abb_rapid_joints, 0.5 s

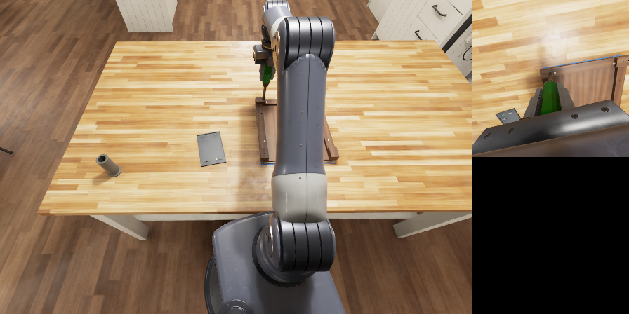R joints 12 59 43 0 78 -8, 666 -130 917, 0 0 -100, -7 -100 0, 30. Torso joints 471. Base. Camera 7 138 1481, 50 -11 -86, -22 -98 0
MoveAbsJ [12.0,59.1,42.7,-0.5,78.3,-8.0], vmax, fine, tool0;
g_MoveTo 29.8;
Set_torso [470.6];
Set_base [0.0,0.0,0.0];

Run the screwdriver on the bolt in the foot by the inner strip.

MoveAbsJ [12.0,59.4,43.1,-0.3,77.7,-8.0], vmax, fine, tool0;
g_MoveTo 0.0;
Set_base [0.0,0.1,0.0];
